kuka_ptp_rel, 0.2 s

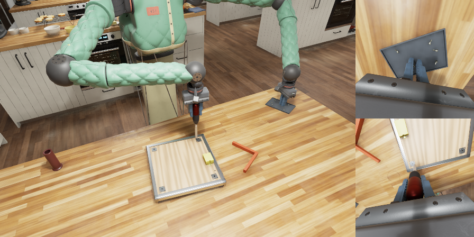R joints 74 34 -93 111 -107 84 -92, 669 -31 201, 0 0 -100, -17 -99 0, 32. L joints 55 75 -91 101 73 -58 -66, 599 579 16, 0 0 -100, -99 11 0, 9. Torso joints 815. Base. Camera 1390 -357 821, -74 24 -63, 36 93 -7

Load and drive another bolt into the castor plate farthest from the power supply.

R: GRIP(0.3)
L: GRIP(9.5)
